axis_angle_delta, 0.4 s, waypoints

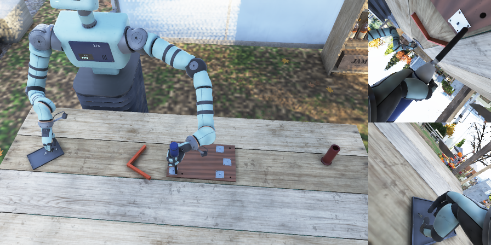R 476 -158 779, 0 0 -100, 100 2 0, 5, tips 15 27 91, 15 52 92, 5 36 63. L 618 420 918, 96 -26 -7, 26 96 12, 0, tips 31 -55 85, 16 -30 60, 4 -28 60. Base. Camera 1201 517 1905, -63 -5 -77, -7 100 0

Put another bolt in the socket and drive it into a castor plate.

right position: 0.0 0.0 0.0; thumb: 0.0 0.0 0.0; index: 0.0 -0.1 0.0; middle: 0.0 0.0 0.0
left position: -0.1 0.0 -0.4; rotation: -0.85 -0.42 0.33 0.2; thumb: -0.3 -0.7 -0.4; index: 0.2 -0.7 -1.7; middle: 0.0 -0.9 -1.2
base: 0.0 0.0 0.0
